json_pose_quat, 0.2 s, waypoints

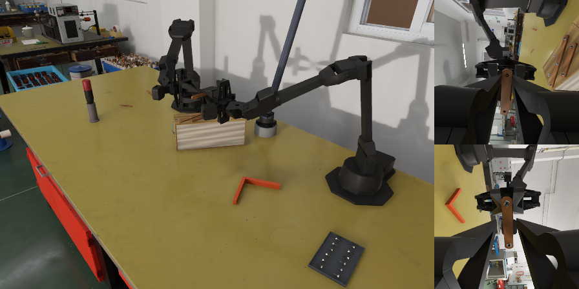R 348 -45 255, -4 100 0, 2 0 100, 26. L 327 -26 258, 0 -100 -2, -2 2 -100, 12. Camera 1002 781 664, -58 -64 -50, -74 67 1
{"right": {"position": [0.348, -0.045, 0.255], "rotation": [0.018, 0.007, -0.707, -0.707], "gripper": 0.026}, "left": {"position": [0.327, -0.026, 0.258], "rotation": [0.007, 0.008, -0.714, 0.701], "gripper": 0.012}}

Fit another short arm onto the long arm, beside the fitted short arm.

{"right": {"position": [0.348, -0.045, 0.256], "rotation": [0.020, 0.002, -0.707, -0.707], "gripper": 0.011}, "left": {"position": [0.327, -0.027, 0.256], "rotation": [0.007, 0.008, -0.714, 0.700], "gripper": 0.009}}
